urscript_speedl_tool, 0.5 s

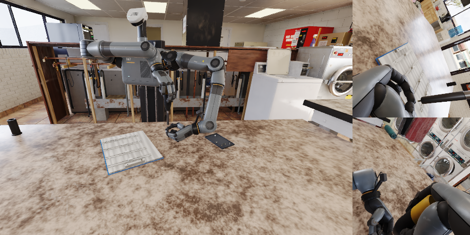R -37 220 776, 4 100 -2, 52 -4 -85, 27, tips 17 27 123, 26 70 124, 6 70 124, -14 42 56. L -38 387 779, -83 0 56, 50 -46 73, 0, tips 18 -40 107, 24 -49 108, 6 -44 70, -13 -41 62. Base. Camera 1245, 1 38 92, 100 -2 0

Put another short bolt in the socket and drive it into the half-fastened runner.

speedl(in_tool([0.000, 0.000, 0.000, 0.00, 0.00, 0.00]), a=5) # right
rq_move(225) # right
set_thumb([0.000, 0.000, 0.000]) # right
set_index([0.000, 0.000, 0.000]) # right
set_middle([0.000, 0.000, 0.000]) # right
set_ring([0.000, 0.000, 0.000]) # right
speedl(in_tool([0.000, 0.000, 0.000, 0.00, 0.00, 0.00]), a=5) # left
rq_move(255) # left
set_thumb([0.000, 0.000, 0.000]) # left
set_index([0.000, 0.000, 0.000]) # left
set_middle([0.000, 0.000, 0.000]) # left
set_ring([0.000, 0.000, 0.000]) # left
set_base([0.000, 0.000, 0.000])
